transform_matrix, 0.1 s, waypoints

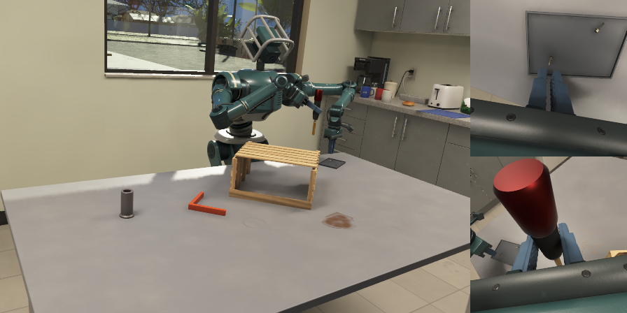R 476 7 302, 54 68 -49, 78 -62 0, 29. L 339 274 54, 2 1 -100, 26 -97 0, 7. Base. Camera 1801 -1319 589, -79 54 -28, 54 84 8
right matrix: 0.303 0.783 0.543 0.476 0.381 -0.622 0.684 0.007 0.873 0.000 -0.487 0.302; gripper: 0.029
left matrix: 0.966 0.257 0.017 0.339 0.257 -0.966 0.009 0.274 0.019 -0.004 -1.000 0.054; gripper: 0.007
base: 0.000 0.000 0.000

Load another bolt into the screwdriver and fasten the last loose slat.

right matrix: 0.302 0.783 0.543 0.475 0.381 -0.622 0.685 0.006 0.874 0.000 -0.486 0.304; gripper: 0.000
left matrix: 0.967 0.255 0.003 0.339 0.255 -0.967 0.005 0.275 0.004 -0.004 -1.000 0.054; gripper: 0.009
